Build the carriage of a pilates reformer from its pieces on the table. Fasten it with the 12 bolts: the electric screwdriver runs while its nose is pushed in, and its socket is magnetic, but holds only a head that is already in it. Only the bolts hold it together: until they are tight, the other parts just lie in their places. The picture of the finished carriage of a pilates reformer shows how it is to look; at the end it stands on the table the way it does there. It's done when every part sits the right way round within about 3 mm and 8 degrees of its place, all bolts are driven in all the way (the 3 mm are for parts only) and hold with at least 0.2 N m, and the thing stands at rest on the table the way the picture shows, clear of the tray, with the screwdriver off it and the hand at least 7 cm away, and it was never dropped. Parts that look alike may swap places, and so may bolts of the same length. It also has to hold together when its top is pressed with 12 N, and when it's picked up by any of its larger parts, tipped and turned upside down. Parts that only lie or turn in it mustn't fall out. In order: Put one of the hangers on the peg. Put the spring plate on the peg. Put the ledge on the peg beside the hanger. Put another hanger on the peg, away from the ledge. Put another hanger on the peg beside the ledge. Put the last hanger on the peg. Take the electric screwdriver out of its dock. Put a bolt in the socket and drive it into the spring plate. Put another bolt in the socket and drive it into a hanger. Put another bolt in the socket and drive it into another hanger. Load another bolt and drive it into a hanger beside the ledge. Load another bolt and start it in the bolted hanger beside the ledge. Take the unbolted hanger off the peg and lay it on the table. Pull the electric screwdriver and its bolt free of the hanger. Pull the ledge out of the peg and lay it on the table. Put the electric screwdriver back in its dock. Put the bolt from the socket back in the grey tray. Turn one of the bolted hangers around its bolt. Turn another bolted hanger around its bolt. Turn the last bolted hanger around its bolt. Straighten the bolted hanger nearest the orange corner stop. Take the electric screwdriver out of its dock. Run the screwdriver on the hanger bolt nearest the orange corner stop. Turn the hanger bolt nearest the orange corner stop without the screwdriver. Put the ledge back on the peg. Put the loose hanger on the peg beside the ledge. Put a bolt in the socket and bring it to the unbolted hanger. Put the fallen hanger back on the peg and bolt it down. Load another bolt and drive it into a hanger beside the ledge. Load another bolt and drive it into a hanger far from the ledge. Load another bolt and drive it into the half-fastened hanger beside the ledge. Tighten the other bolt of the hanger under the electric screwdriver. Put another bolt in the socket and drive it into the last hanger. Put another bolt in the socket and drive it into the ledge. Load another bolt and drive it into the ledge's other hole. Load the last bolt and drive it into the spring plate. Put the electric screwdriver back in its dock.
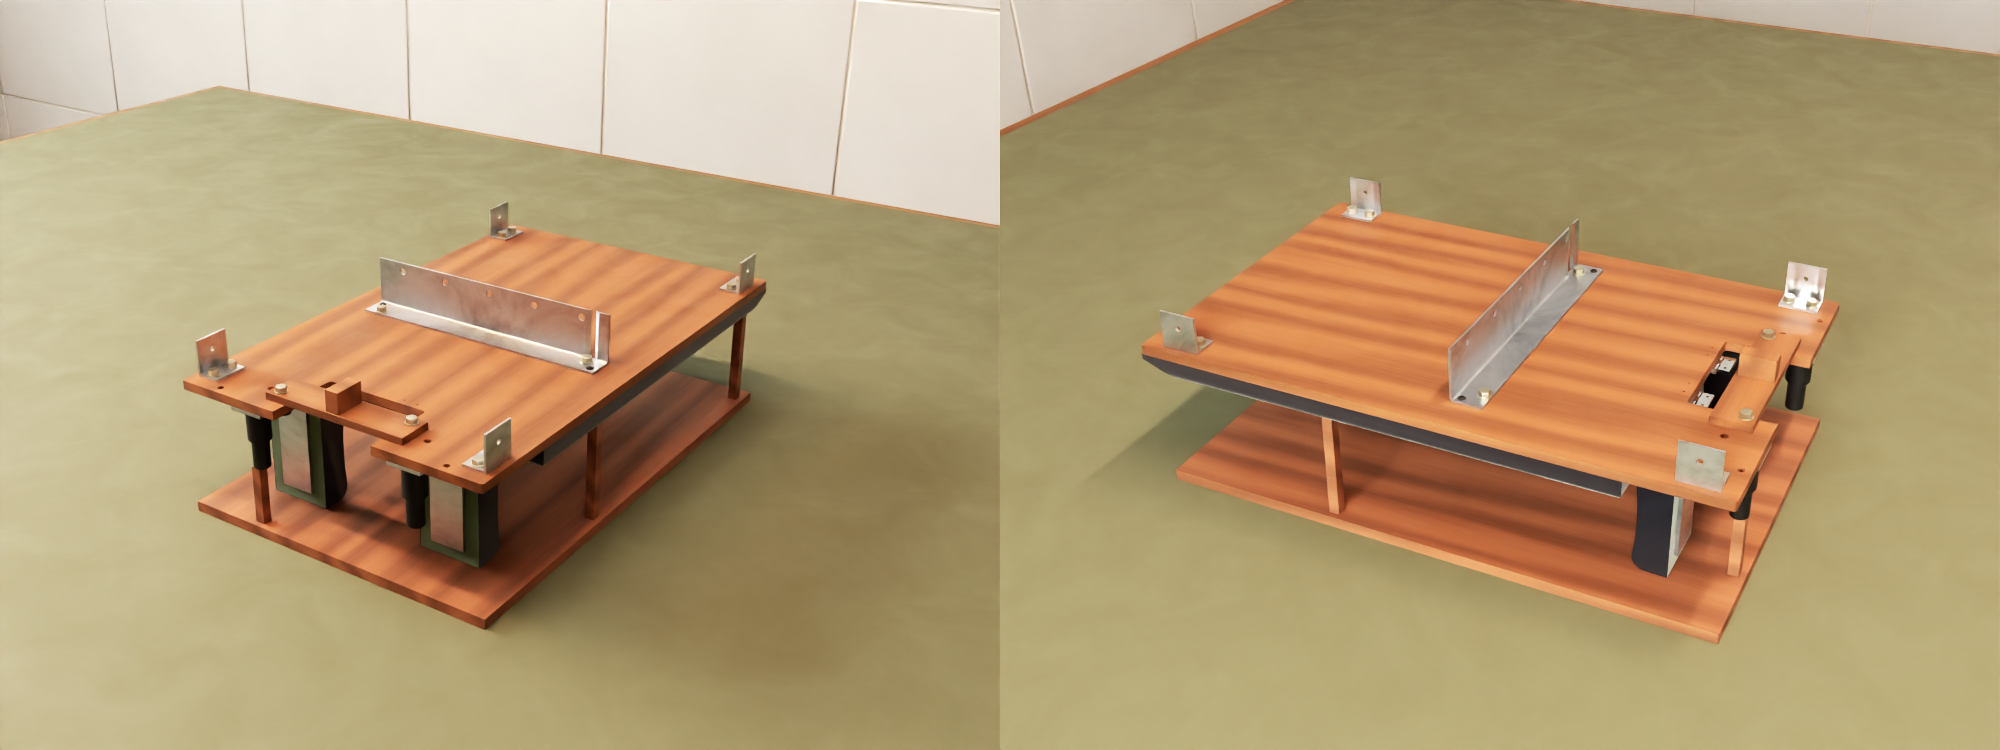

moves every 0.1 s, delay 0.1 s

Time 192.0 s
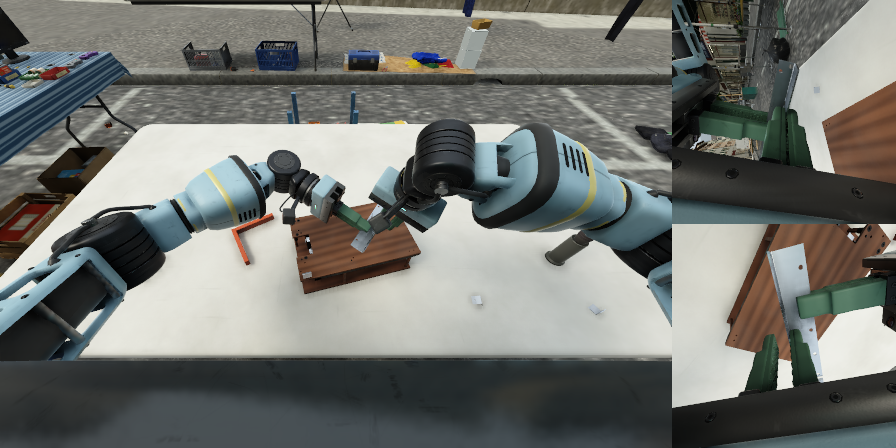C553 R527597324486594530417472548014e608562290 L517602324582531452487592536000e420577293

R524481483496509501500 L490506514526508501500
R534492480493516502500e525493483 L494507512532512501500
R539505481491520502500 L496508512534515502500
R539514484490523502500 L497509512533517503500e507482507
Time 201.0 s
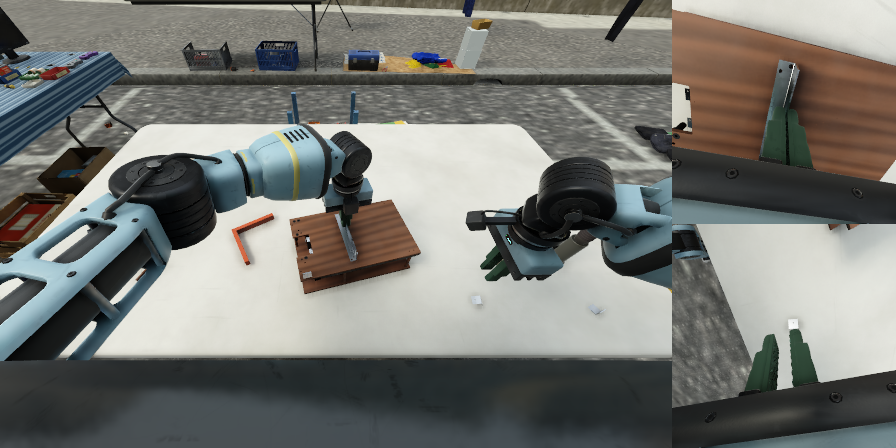C553 R576611303501600500498500600014e638561257 L507629347500600500597500526000e448559300

L500501500
L500500500
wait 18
L500500500500500500514
L500500500500500500507
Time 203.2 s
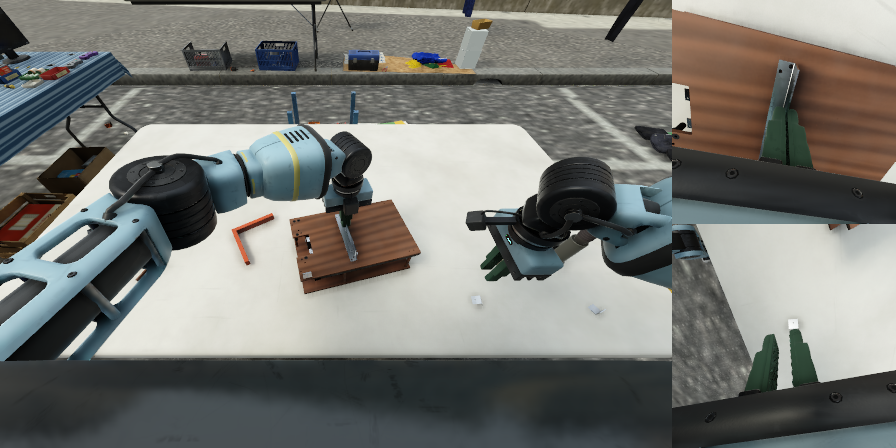C553 R576611303501600500498500600014e638561257 L507629347500600500597500526014e448559300

hold
hold
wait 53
L500499500
L500497500
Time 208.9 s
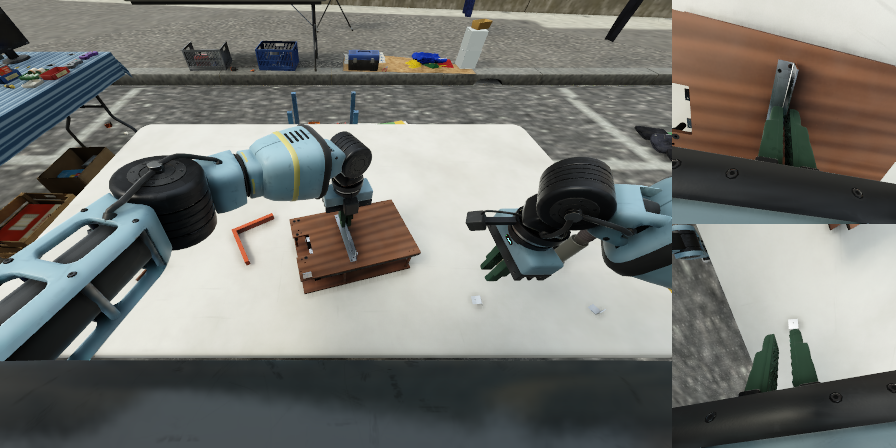C553 R576611303501600500498500600014e638561257 L507629347500600500597500526005e448559300

L499494500
L499491500
L500488500
L500488500
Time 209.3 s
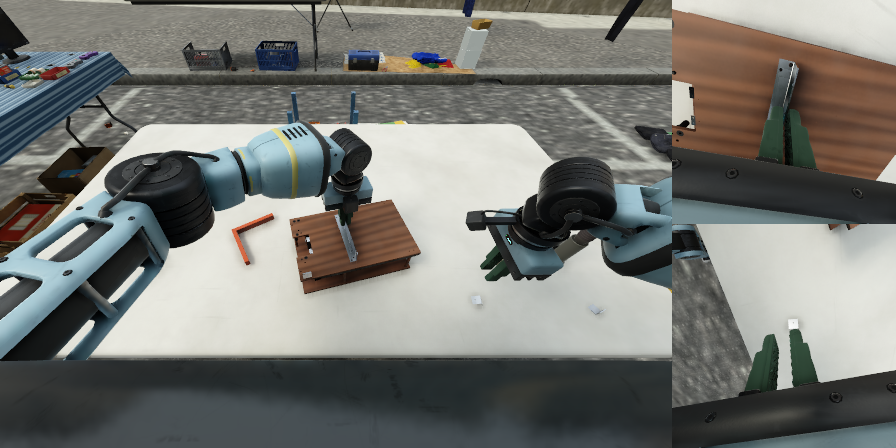C553 R576611303501600500498500600014e638561257 L507626347500600500597500526005e447557301

L498488500500499500517
L491487498500495501500
L482486495501490502500
L471493493502483503500
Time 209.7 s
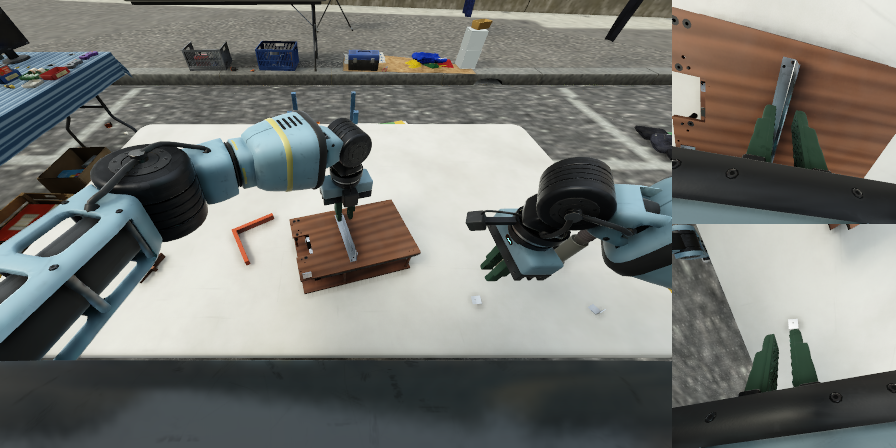C553 R576611303501600500498500600014e638561257 L503620346499600501594501533022e441554301

L463501492502476503500
L461506493502471504500e467496499
L462508493503469505500
L464508493504468505500
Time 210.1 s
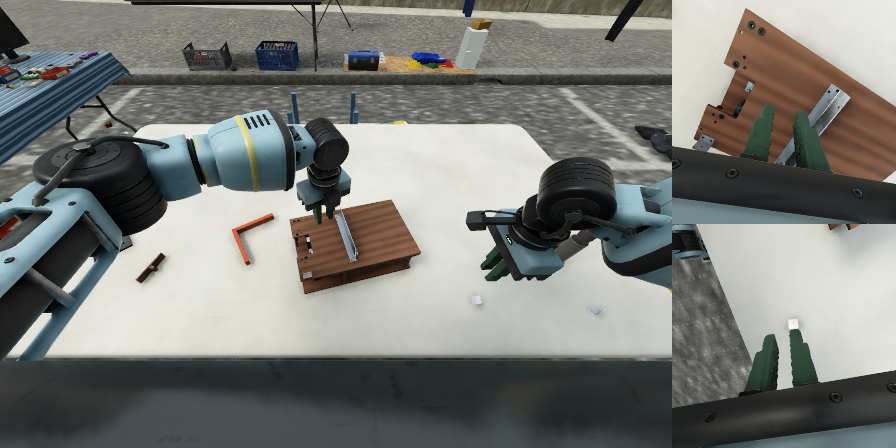C553 R576611303501600500498500600014e638561257 L489621344493600503577504563022e427553301

L465507492505468504500
L466507493506467504500
L467507494507467505500
L468507494508466504500e481499494
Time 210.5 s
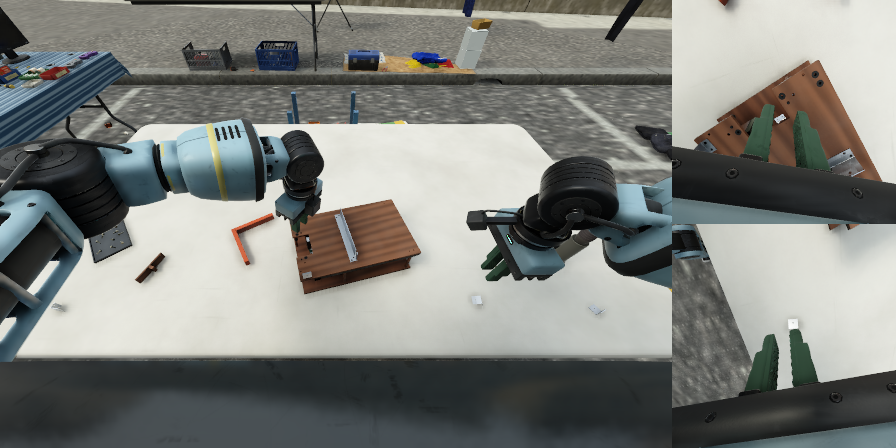C553 R576610303501600500498500600014e638560257 L474624340484599506539501592022e417553298

L469507493509466504500
L470506494509467503500
L470507493510467503500
L470506494511467503500
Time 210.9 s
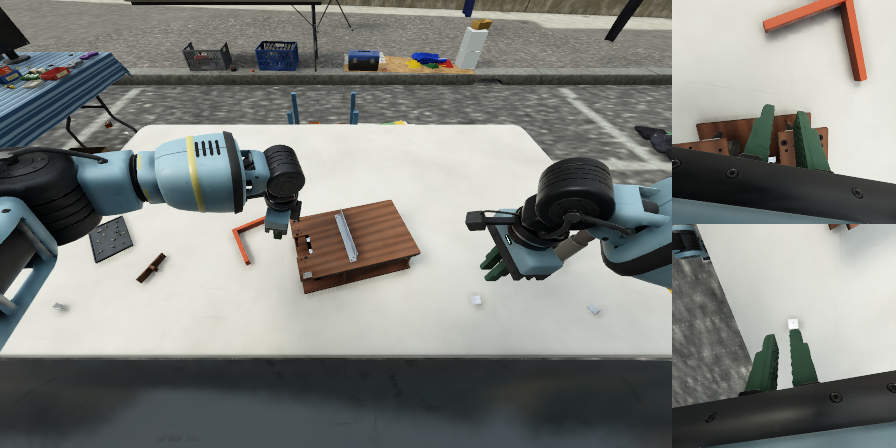C552 R574608305501600500499500600014e636558259 L458625341474596510485486598022e406552300

L471506493512467503500e483502493
L471506494513467502500
L471505495513467502500
L471505494514468502500
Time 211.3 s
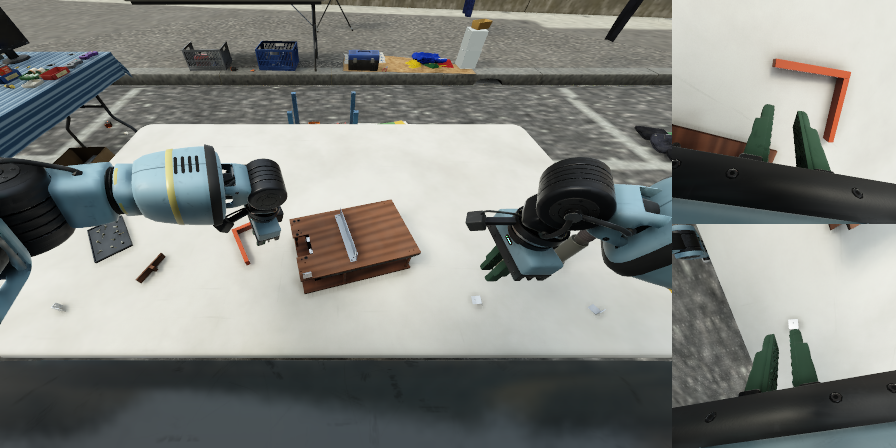C553 R576611303501600500498500600014e638561257 L446630335465593512442468575022e401556292

L471505494515469502500
L471506494516469501500e484504490
L471506494517469501500
L470505494517469501500
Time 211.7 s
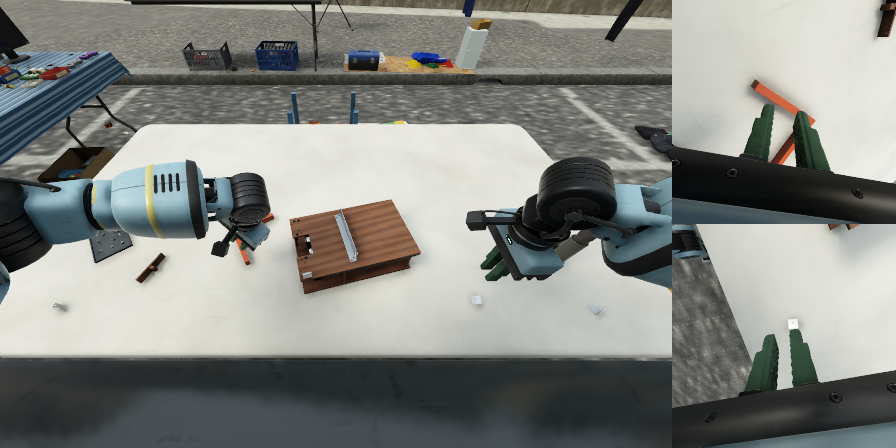C553 R576611303501600500498500600014e638561257 L434632332457589516417454532022e394559287

L470505494517469500500
L470505494519470500500
L470506493519471500500
L469506493520472500500e484506486
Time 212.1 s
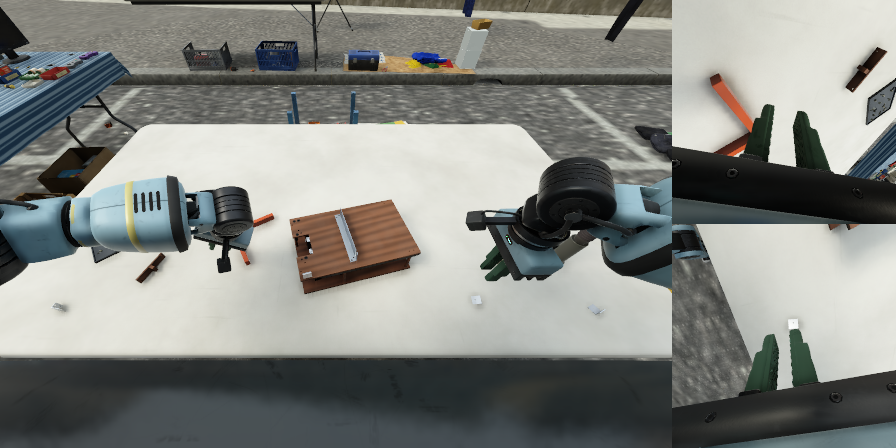C553 R576611303501600500498500600014e638561257 L422634329449584518414451486022e387563281

L468506493520473500500
L467507493520473499500
L466507493521474499500
L465507493521475499500
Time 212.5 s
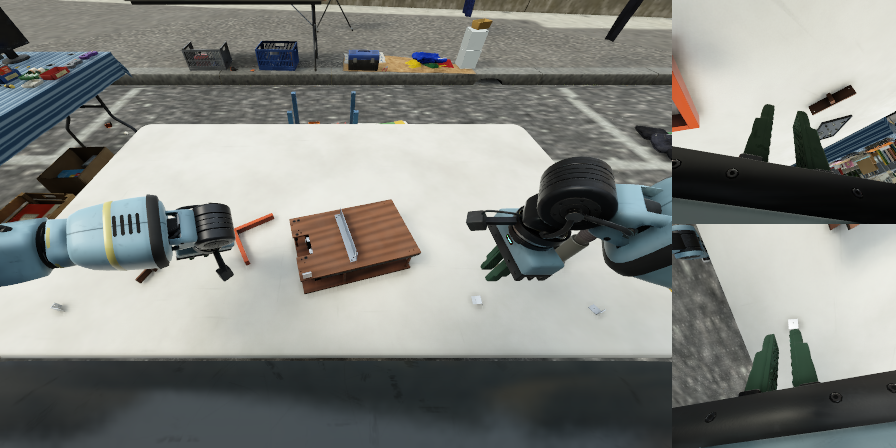C553 R576611303501600500498500600014e638561257 L406637326441578520432466435022e380566274

L464507493521476499500e484503481
L462508493521478499500
L462509493519480499500
L467511495515485499500
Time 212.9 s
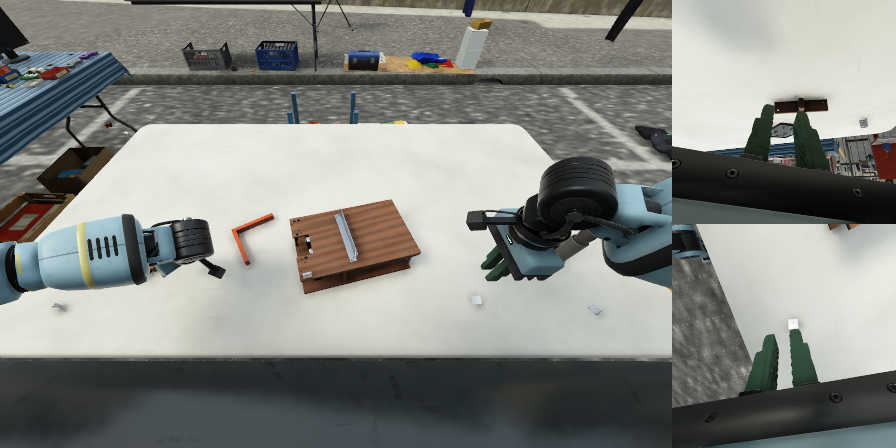C553 R576611303501600500498500600014e638561257 L392640323435573522455487412022e373567265

L474511498511490499500
L483509500506494499500
L491506501
L496504502
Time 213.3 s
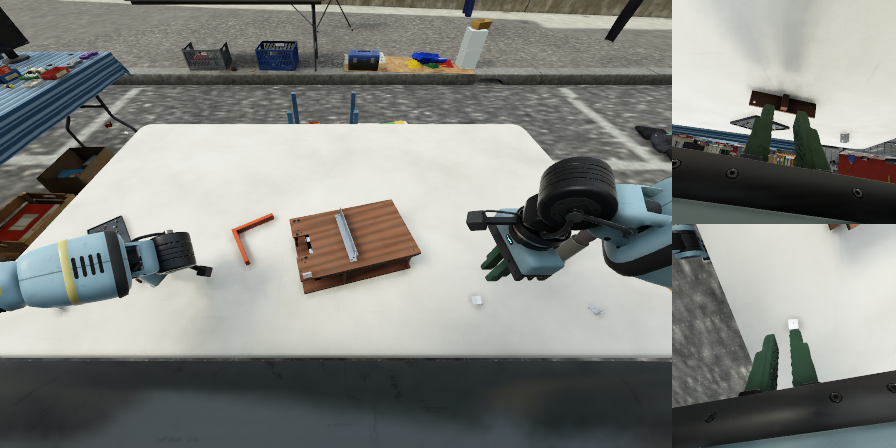C553 R576611303501600500498500600014e638561257 L383644322433571523468500405022e371569261

L498502501
hold
hold
L500500500
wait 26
L499501500
L497501500
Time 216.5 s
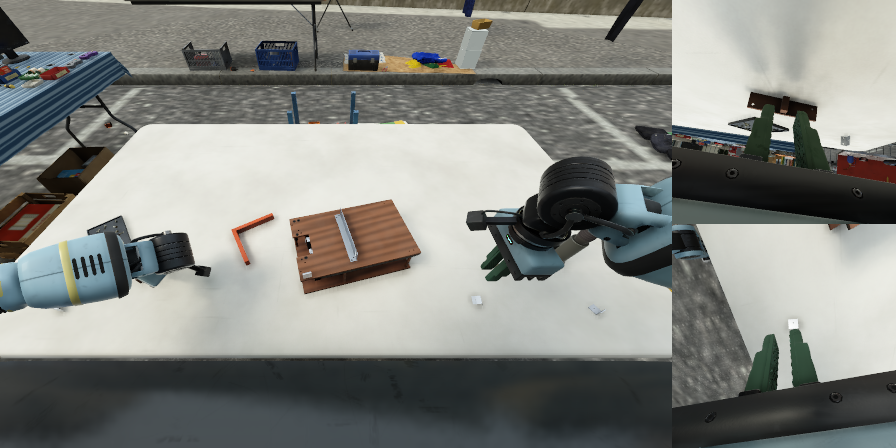C553 R576611303501600500498500600014e638561257 L382645322433571523468500405022e371569261

L495503500
L494506501
L492508502e501499502
L491509503
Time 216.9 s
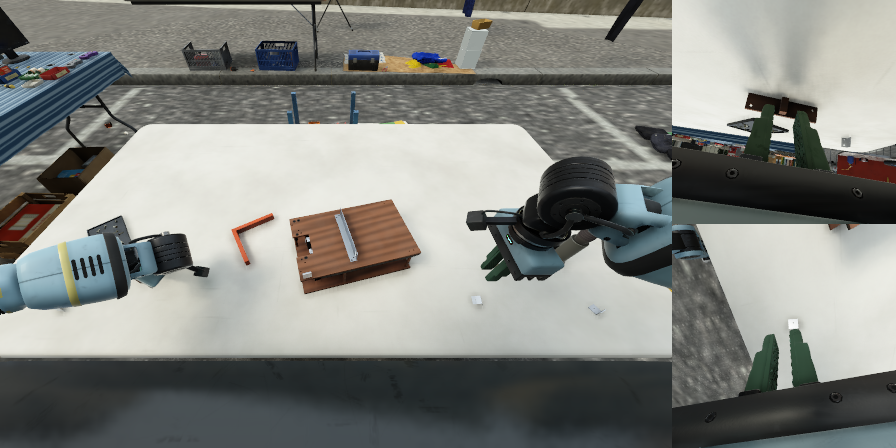C553 R576611303501600500498500600014e638561257 L380647322433571523468500405022e371569261

L492508504500501500500
L494507503
L496505502
L498503501
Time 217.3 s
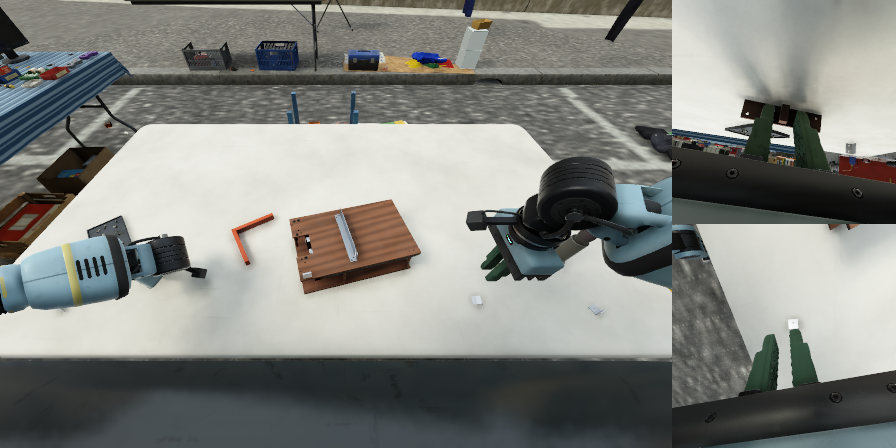C553 R576611303501600500498500600014e638561257 L376650324433571523467500406022e372570261

L499501500
hold
L500500500500500500478
hold
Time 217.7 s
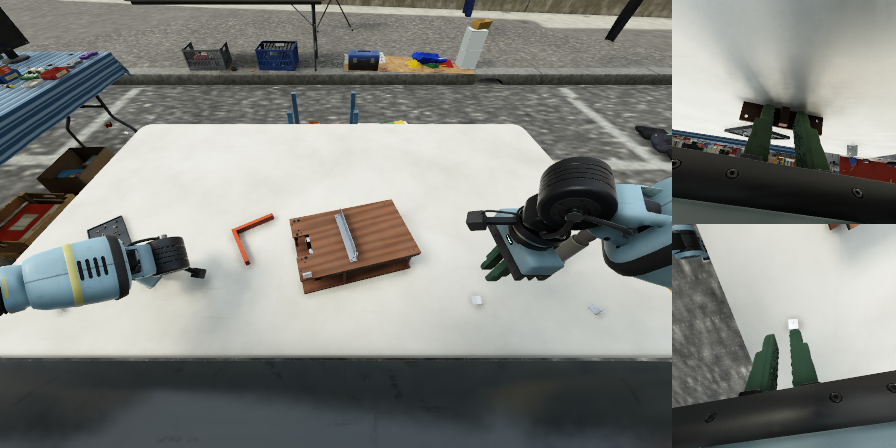C553 R576611303501600500498500600014e638561257 L376651324433571524467500406020e372570261

hold
hold
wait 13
L500496500
L500490500
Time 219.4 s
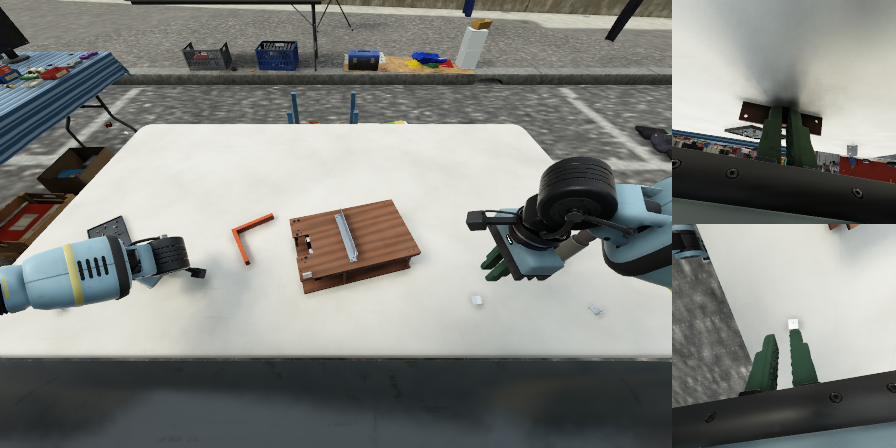C553 R576611303501600500498500600014e638561257 L376651324433571523467500406007e372569261

L502482500499500500500
L507476500497502501500
L519474502491507503500
L531477503485511505500
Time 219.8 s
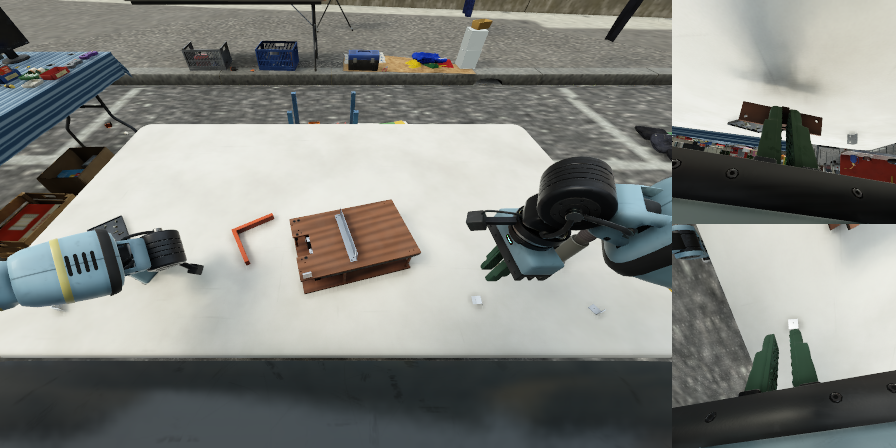C553 R576611303501600500498500600014e638561257 L378642324433571523464496407007e371566261

L538483504481514506500e517495525
L540489503479516506500
L539491503478517505500
L538493502477517505500
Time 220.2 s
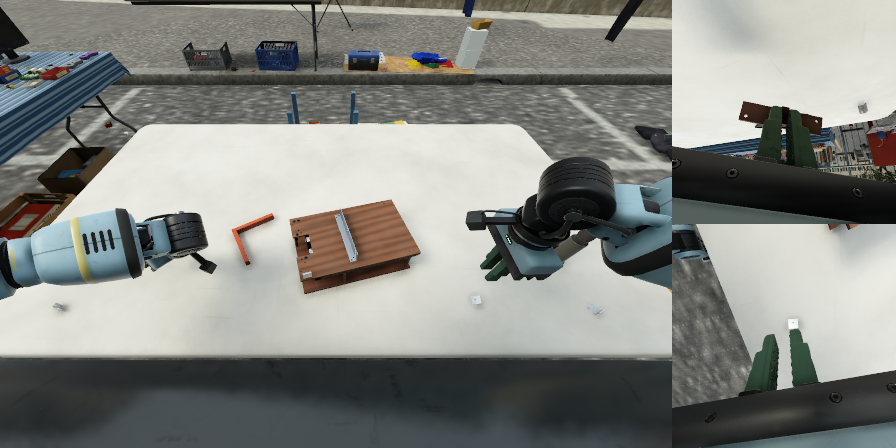C553 R576611303501600500498500600014e638561257 L397636326432572516444464425007e379566273

L537491503476518505500e525496527
L537492502475519504500
L535492503475519504500
L534492503475519503500e530489524
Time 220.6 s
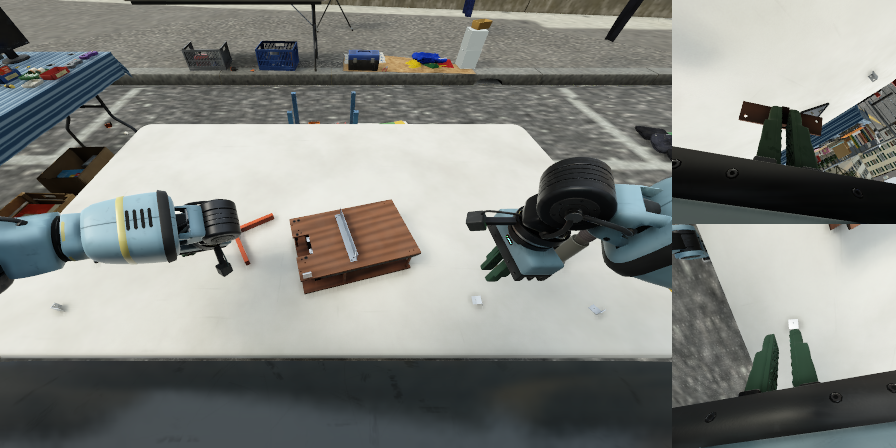C553 R576611303501600500498500600014e638561257 L411632327432572510432442456007e390564283

L534493503475519502500e534478526
L534492503475519502500e536475525
L534492503475519502500e537478522
L534492502475519501500
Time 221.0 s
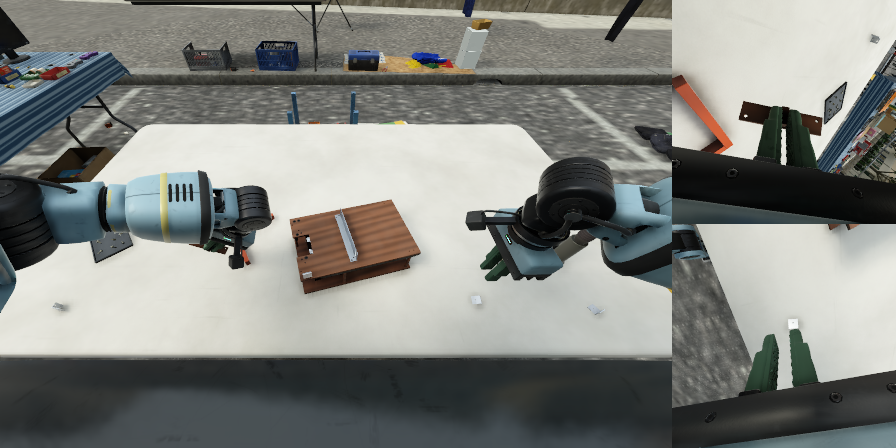C553 R576611303501600500498500600014e638561257 L425629329431572503428431501007e405555294

L534491502474519500500e534490514
L534492502474519499500e537486513
L535492503475520499500
L537492503475519498500
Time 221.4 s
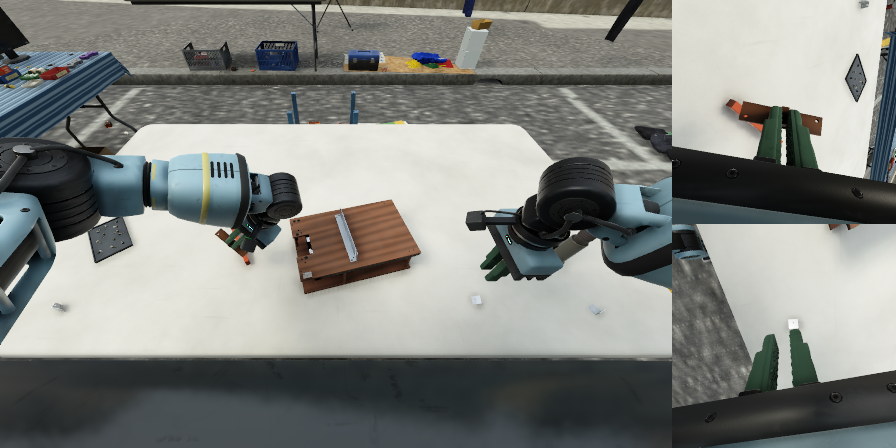C553 R576611303501600500498500600014e638561257 L440625330431572495435441547007e420550300

L537493502476519498500e538495507
L537491503476519498500e541490505
L538490503477518497500
L540490503478517497500
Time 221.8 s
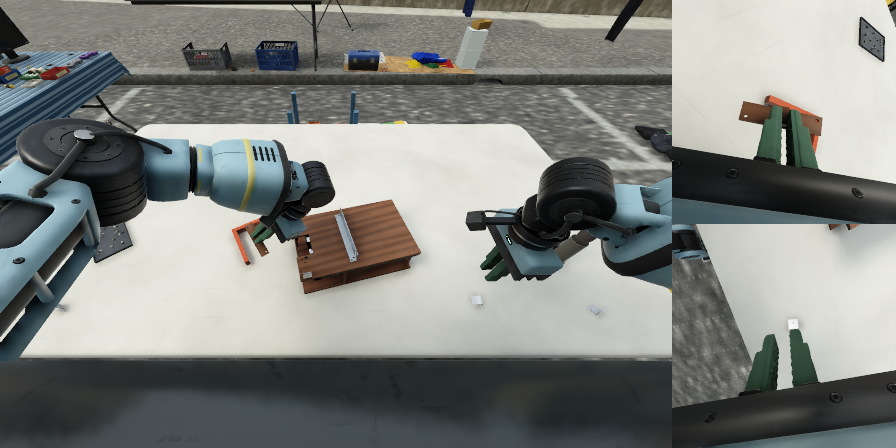C553 R576611303501600500498500600014e638560257 L459621331431571487454470583007e437548302

L541493503479516497500e545500498
L540495503482514497500
L534500503487510497500
L525508502492507498500e531512492
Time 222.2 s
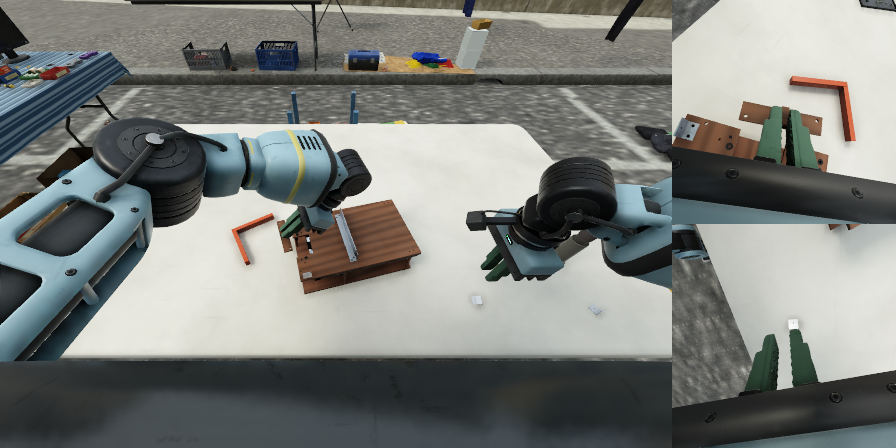C553 R577611303501600500498500600014e638561257 L475619332432571482471496596007e455551300

L513511501496504499500
L504508501
L499506501
L499503500
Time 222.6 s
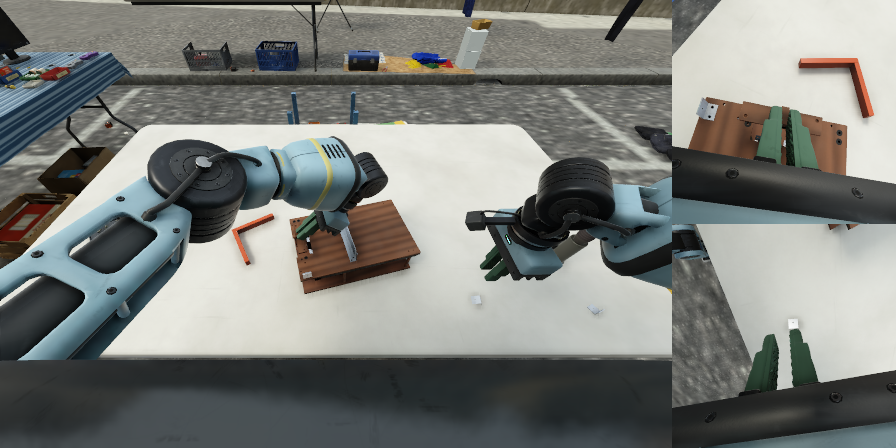C552 R574608305501600500499500600014e636558259 L477620337431571482475500597007e458551303

hold
hold
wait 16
L500501500
L501503500
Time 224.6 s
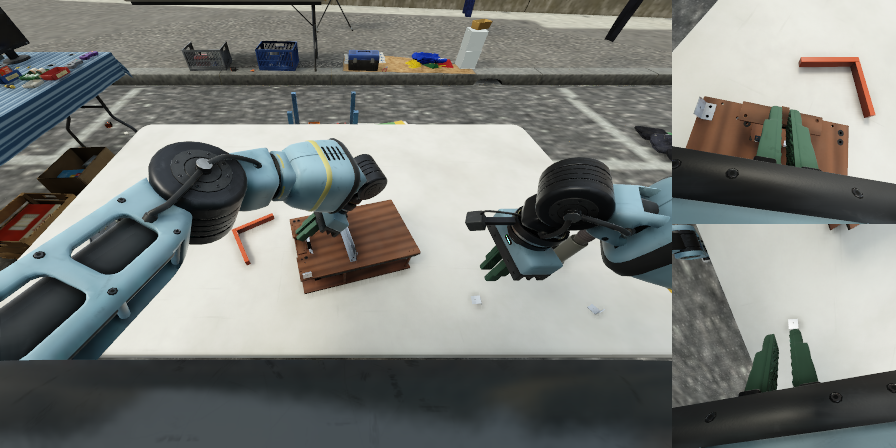C553 R576611303501600500498500600014e638561257 L478624333432571482474500597007e460554299

L501506500
L500509500
L499510500500500499500
L500511501
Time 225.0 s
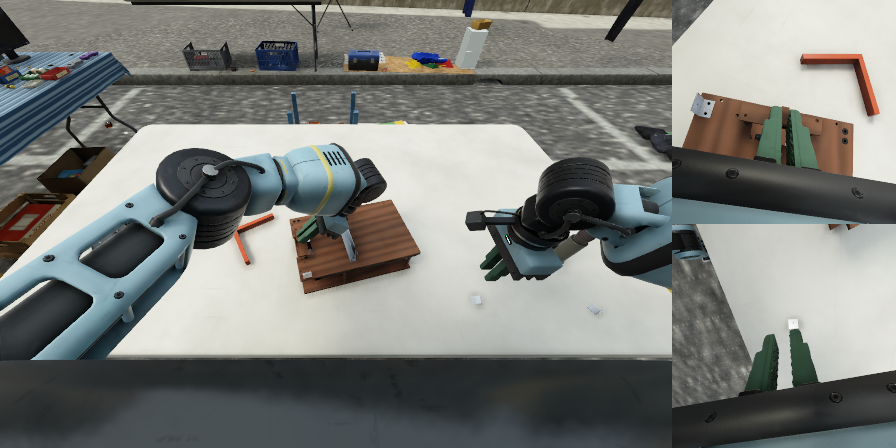C553 R576611303501600500498500600014e638561257 L478627333432571481474500597007e460557298

L500509501
L500506500
hold
hold
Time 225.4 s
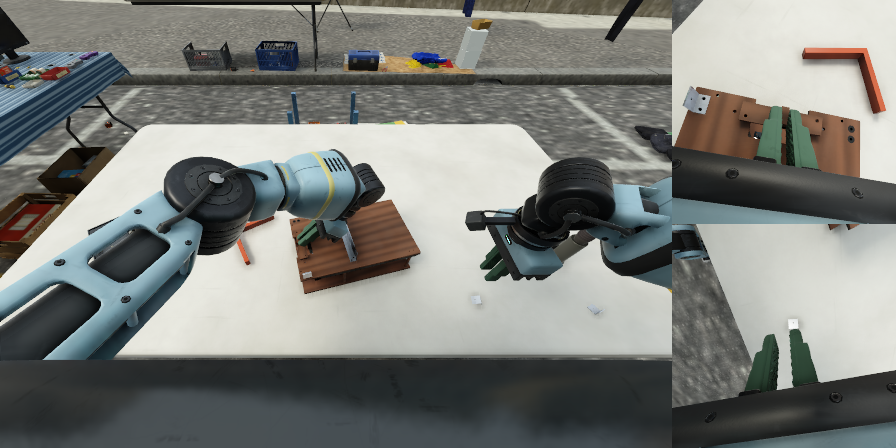C553 R576611303501600500498500600014e638561257 L478630333432571482474500597007e461559298

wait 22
L500501500
L500502500
hold
L500501499
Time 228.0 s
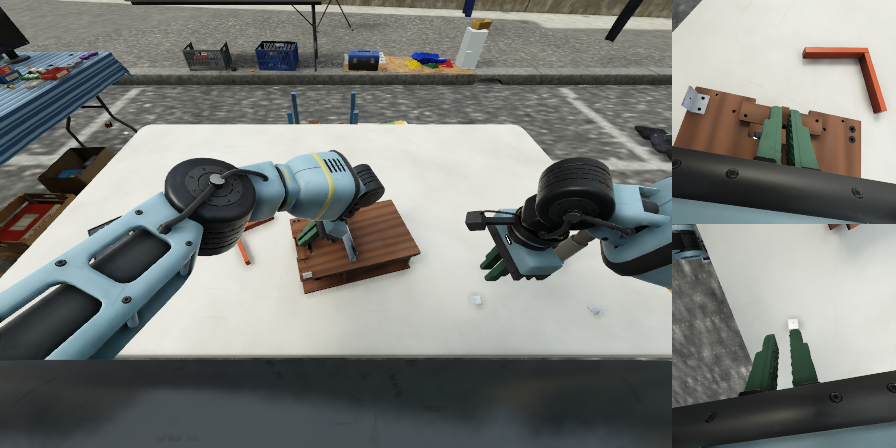C553 R576611303501600500498500600014e638561257 L478630333432571481474500597007e461559298

L500501499
L500502500
hold
L500500500
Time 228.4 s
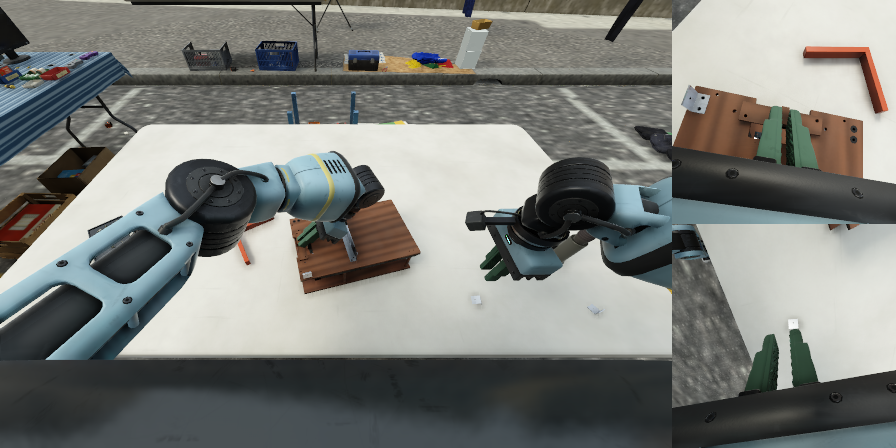C552 R574608305501600500499500600014e636558259 L477628337432571482475500597007e459556302

hold
hold
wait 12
L500500500500500500515
hold
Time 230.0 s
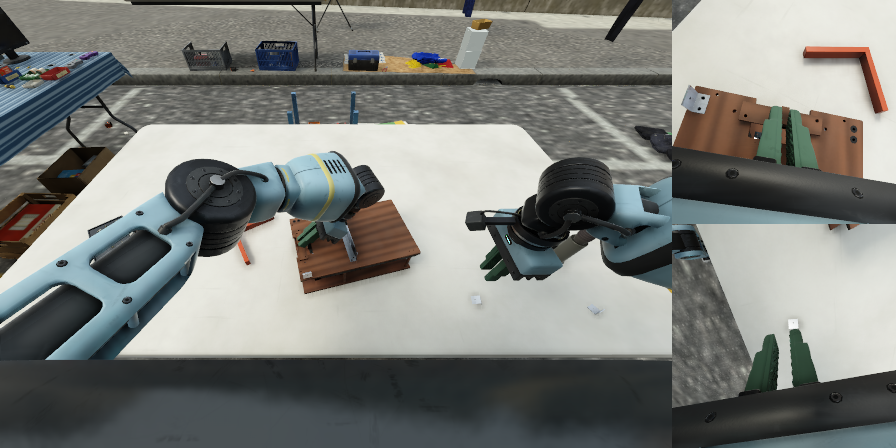C553 R576611303501600500498500600014e638561257 L478631333432571481474500597015e461559298

hold
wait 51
L501499500
L504496501
L507491502
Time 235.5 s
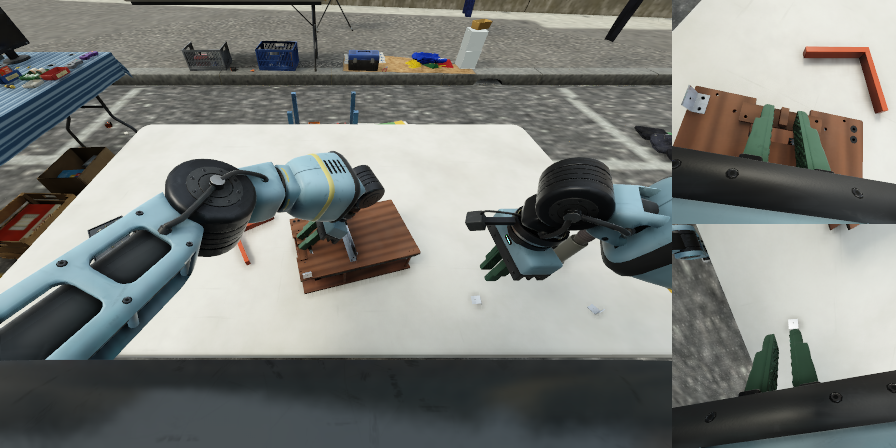C553 R576611303501600500498500600014e638561257 L479630333432571481474500597022e462559298

L506484502500499499500
L499481499502498499534
L481488494504496499500
L464497489506494498500
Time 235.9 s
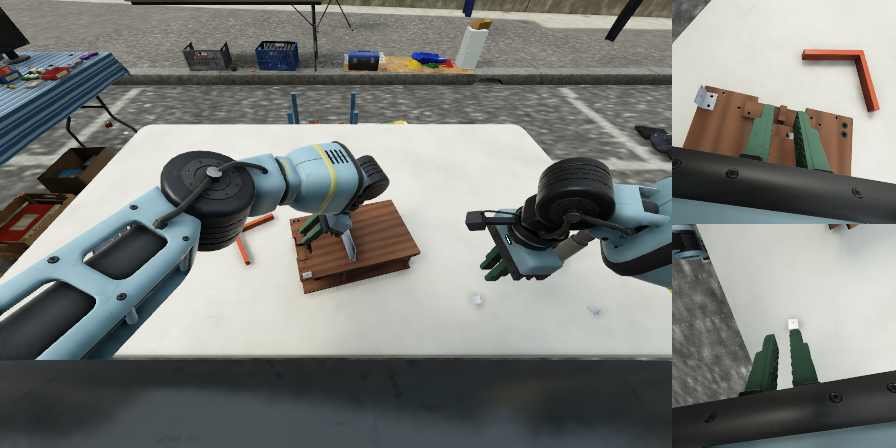C553 R576611303501600500498500600014e638561257 L479624333433572482472498596033e456554300

L455502487508492497500e440482509
L452503486509491496500
L452504485509489496500
L451504485509488496500
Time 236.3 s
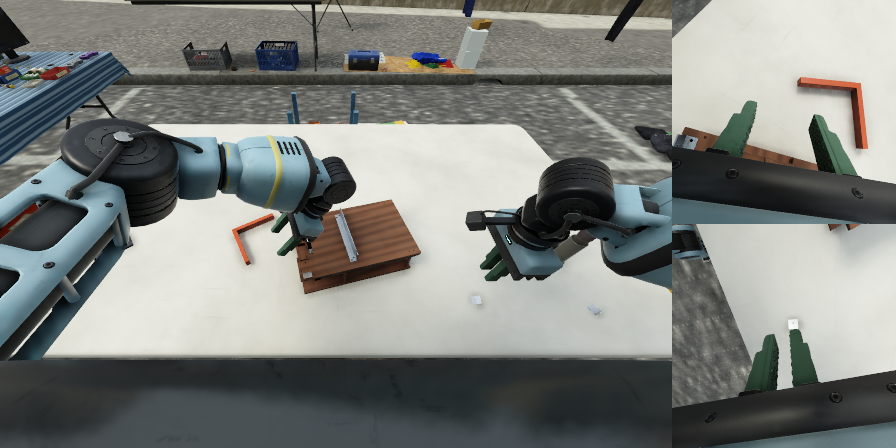C553 R576611303501600500498500600014e638561257 L460624327439577484461488591056e430547301

L451505486510487495500e443489489
L452505485511487495500
L452504485511486495500
L453505485510485495500
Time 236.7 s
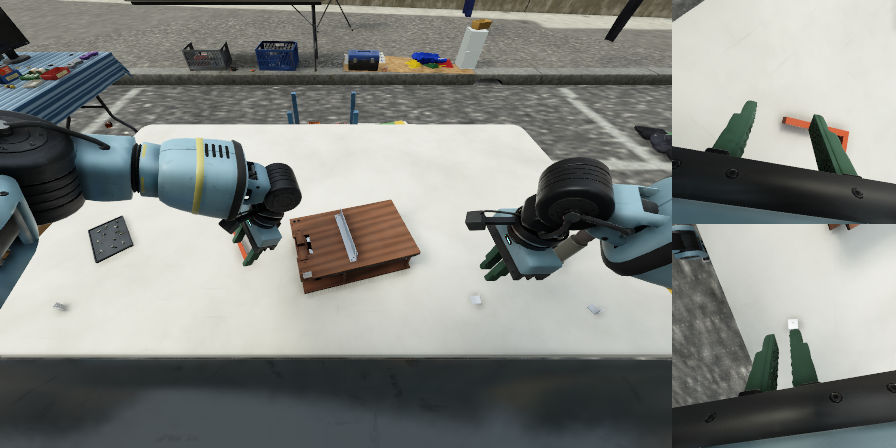C552 R574608306501600500499500600014e636558259 L438623325447584487444478580056e403541299

L452504486510484494500
L452504486510484494500e449495467
L453504486510484494500
L454504486509484494500
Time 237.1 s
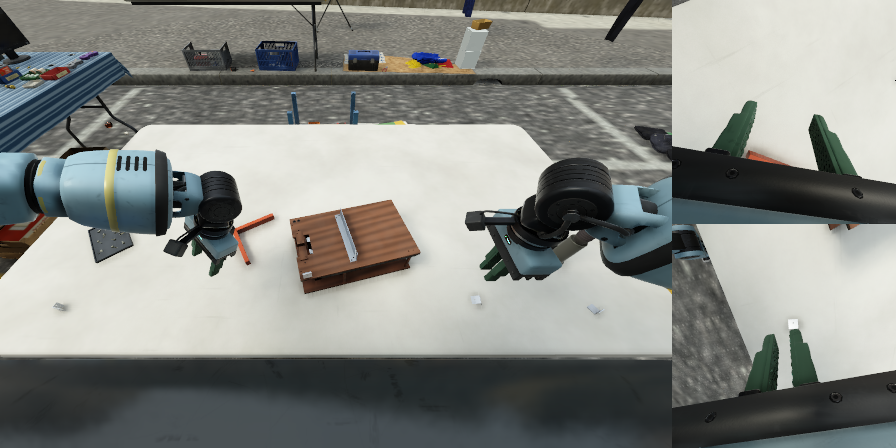C552 R574608306501600500499500600014e636558259 L417625319458590489425472561056e381539285

L454504487509483494500
L454504487509482493500
L454504487508483493500
L453504486507483493500
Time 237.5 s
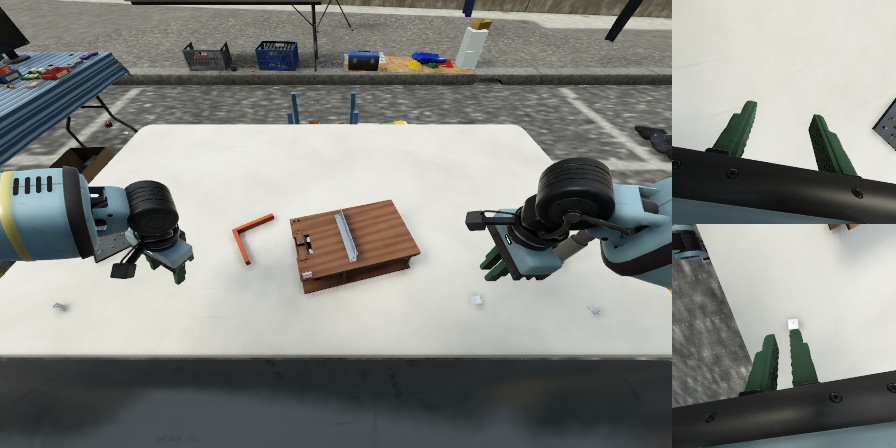C552 R574608306501600500499500600014e636558259 L394627313471595492409475532056e364541265

L453504486506483494500
L453504486506483494500
L453504486506483493500
L453503486505483493500
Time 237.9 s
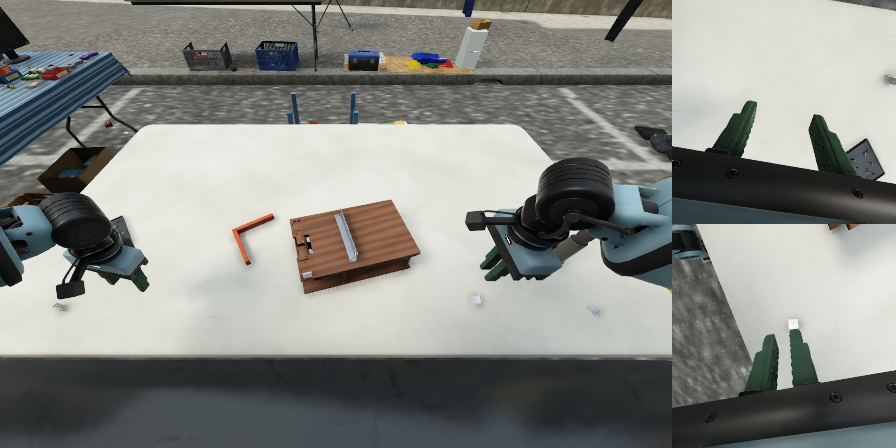C552 R574608306501600500499500600014e636558259 L374629306483598495402483506056e355544244

L453503486504484494500
L453503486504485494500
L452504486503486494500
L452504486503487495500
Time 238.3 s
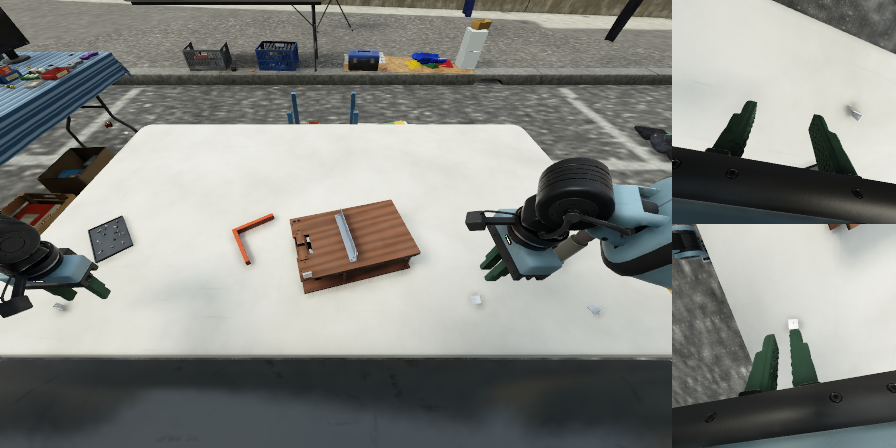C552 R574608306501600500499500600014e636558259 L354630300493600498402493482056e353545230

L452505486502488495500
L454507486501490496500
L464512489501493497500
L476517493501495498500
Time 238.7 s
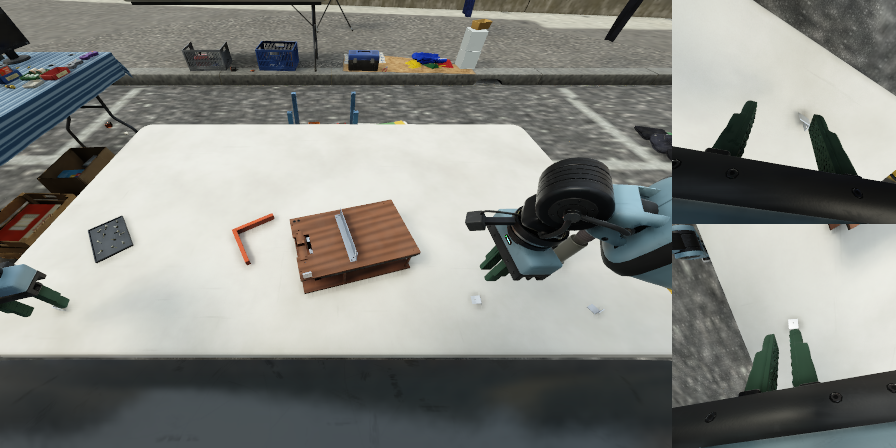C552 R574608306501600500499500600014e636558259 L335634295500600500405500468056e353546227

L488516497
L496511500
L500506501
L500503500
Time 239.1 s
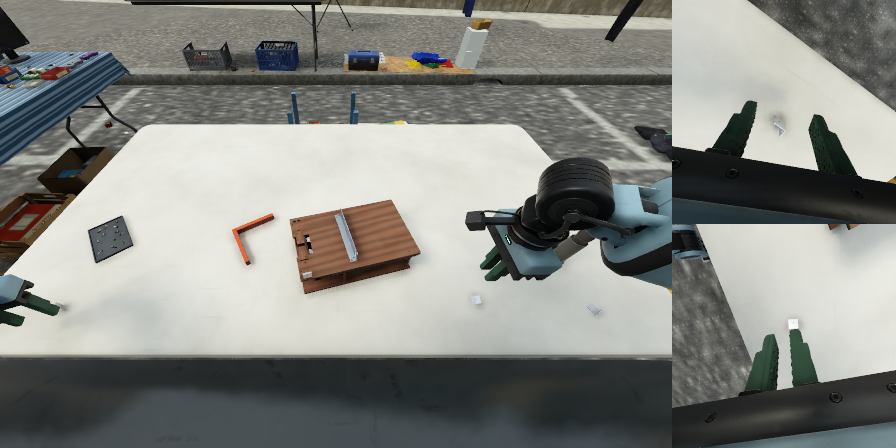C552 R574608305501600500499500600014e636558259 L332639294501600500406501466056e353546230

hold
hold
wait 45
L501501500500499501460
L501501501500496502500
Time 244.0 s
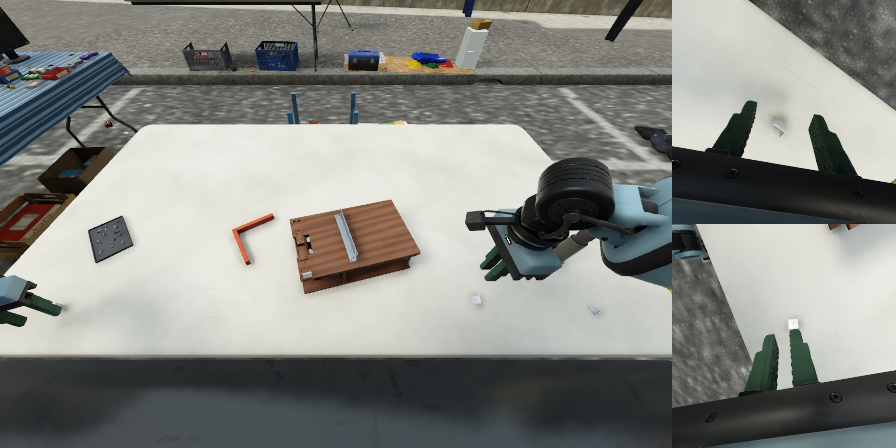C552 R574608305501600500499500600014e636558259 L332639294501600500406501466056e353546230

L502500502501492504500
L502500504502486508500
L502500504504479511500
L503500505506474514500
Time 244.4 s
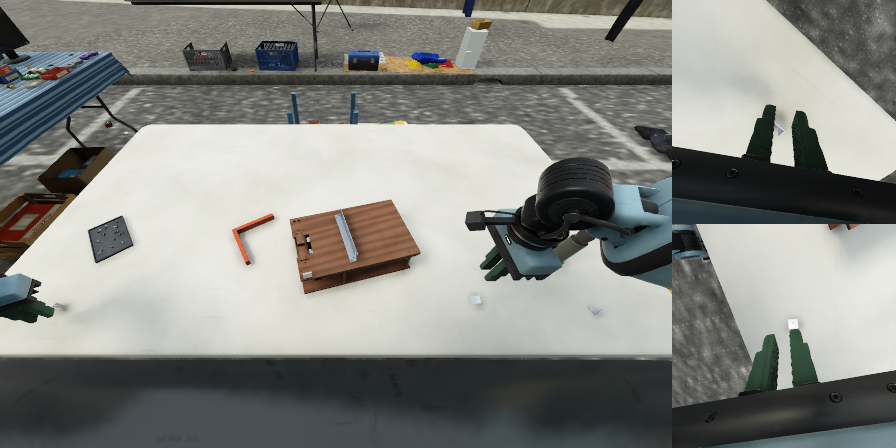C552 R574608305501600500499500600014e636558259 L333639295489599502416492447016e353546229

L502500506508470515500
L502500507510469516500
L501500506512469516500
L502501506515470516500
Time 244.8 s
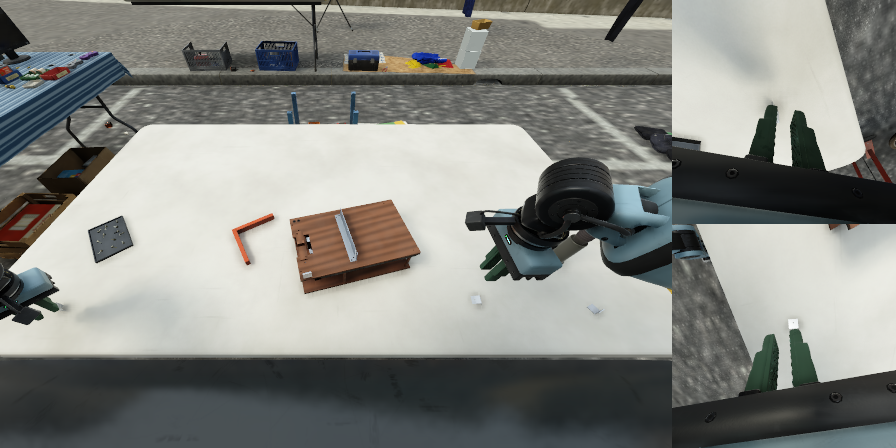C552 R574608306501600500499500600014e636558259 L333639298464593505450486415016e353546230

L501502506516471515500
L500504506514476512500
L499506506511483509500
L497508504506491505500
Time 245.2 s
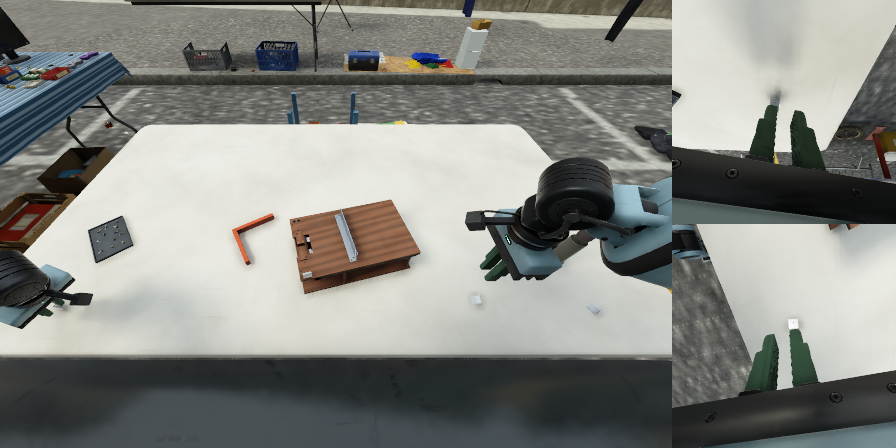C552 R574608306501600500499500600014e636558259 L333641300446584507484498401016e354548236

L496507501
L497505500
L498503500
hold
